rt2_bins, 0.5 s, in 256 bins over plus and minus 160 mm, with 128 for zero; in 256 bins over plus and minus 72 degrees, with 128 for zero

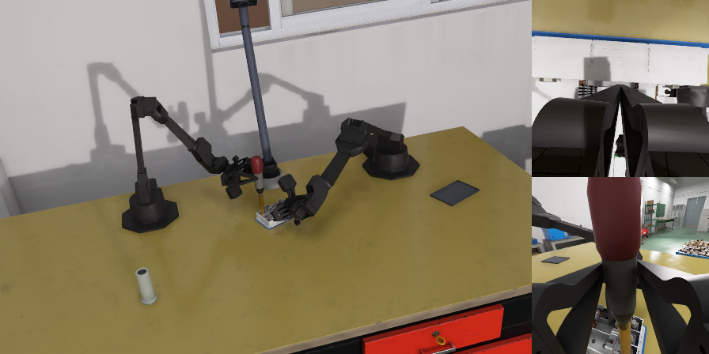R 232 -82 170, 75 66 1, 66 -75 0, 31. L 252 -29 40, -83 -33 -45, 37 -93 0, 0. Camera 1875 -343 1095, -86 15 -49, 23 97 -10

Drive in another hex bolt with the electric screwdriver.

0 127 128 131 128 127 128 175 128 128 128 128 128 128 255
